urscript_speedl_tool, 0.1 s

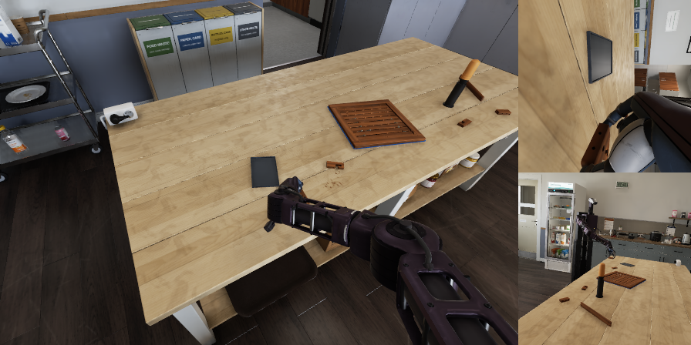R 122 606 462, 65 72 24, -34 -1 94, 33, tips 13 7 105, 13 69 105, 5 38 53, -9 36 47, -18 35 43. Base. Head 16 47. Camera 1429, 0 73 68, 100 0 0

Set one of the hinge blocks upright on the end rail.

speedl(in_tool([0.002, -0.003, 0.005, -0.05, 0.41, 0.30]), a=5)
rq_move(198)
set_thumb([0.000, 0.000, 0.000])
set_index([0.000, 0.000, 0.000])
set_middle([0.000, 0.000, 0.000])
set_ring([0.000, 0.000, 0.000])
set_little([0.000, 0.000, 0.000])
set_base([0.000, 0.000, 0.00])
set_head([0.00, 0.00])
